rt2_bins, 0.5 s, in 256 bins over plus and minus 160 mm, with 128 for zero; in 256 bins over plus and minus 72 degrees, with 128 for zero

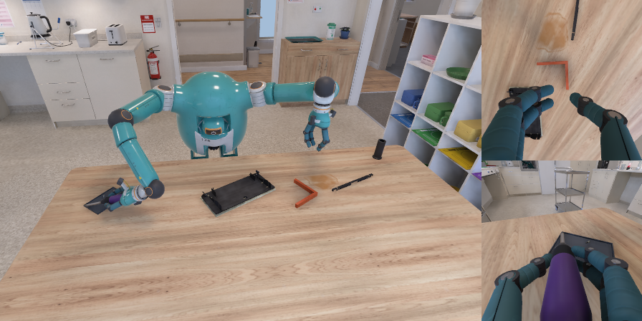R 508 -445 816, -32 -85 -42, -95 32 7, 24, tips 0 -20 144, 12 22 145, -12 20 146. L 522 379 1022, 0 0 -100, 91 41 0, 24, tips 0 21 145, 12 -20 147, -12 -20 147. Base. Camera 1442 -44 1586, -83 12 -55, 14 99 0

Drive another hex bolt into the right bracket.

0 126 125 128 126 123 126 236 128 128 128 128 128 128 128 128 128 128 128 128 128 128 128 206 128 128 128 128 128 128 128 128 128 128 128 128
